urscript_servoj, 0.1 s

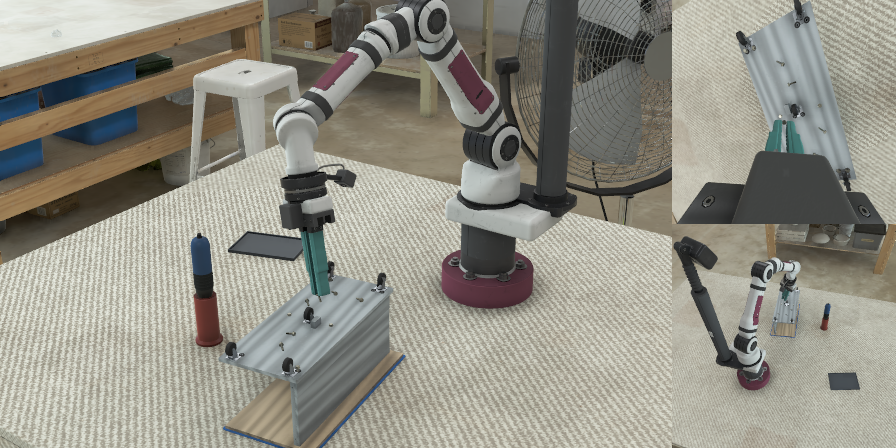R joints 13 29 93 1 66 -25, 445 -37 183, 13 24 -96, -27 -93 -27, 6. Camera 1475 824 887, -71 -57 -41, -61 79 -3
servoj([0.2309, 0.5049, 1.6178, 0.0204, 1.1446, -0.4346])
rq_move(236)

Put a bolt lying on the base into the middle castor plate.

servoj([0.1826, 0.4550, 1.6859, -0.0771, 1.0457, -0.5401])
rq_move(243)
